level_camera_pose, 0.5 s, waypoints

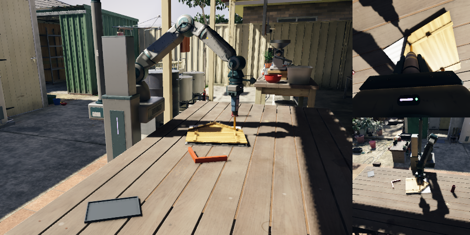R 295 309 1352, 1 100 0, -52 0 -86, 32. Base. Camera 451, 0 25 97, 100 1 0
R574577588501600500448500414032 B500500500

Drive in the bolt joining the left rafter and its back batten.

R574579588501600499448500414022
